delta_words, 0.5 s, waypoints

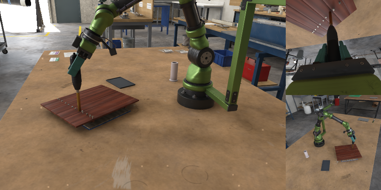R -243 258 810, -53 84 -11, 23 1 -97, 38. Camera 459, 1 40 92, 100 -2 0

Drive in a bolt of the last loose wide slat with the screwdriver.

R right 15 up 13 near 13 tipaway 0 close 38
